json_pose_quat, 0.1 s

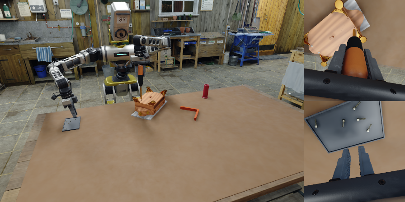R 497 -367 823, 6 17 -98, -99 12 -4, 17. L 501 59 1040, 0 0 -100, 0 -100 0, 33. Base. Camera 1610 -195 1407, -86 25 -44, 29 96 0
{"right": {"position": [0.497, -0.367, 0.823], "rotation": [0.079, -0.664, 0.743, 0.044], "gripper": 0.017}, "left": {"position": [0.501, 0.059, 1.040], "rotation": [0.002, 1.000, 0.000, 0.000], "gripper": 0.033}, "base": [0.000, 0.000, 0.000]}

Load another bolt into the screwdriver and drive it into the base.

{"right": {"position": [0.507, -0.391, 0.820], "rotation": [0.028, -0.557, 0.830, 0.018], "gripper": 0.014}, "left": {"position": [0.501, 0.060, 1.041], "rotation": [0.002, 1.000, 0.000, 0.001], "gripper": 0.000}}
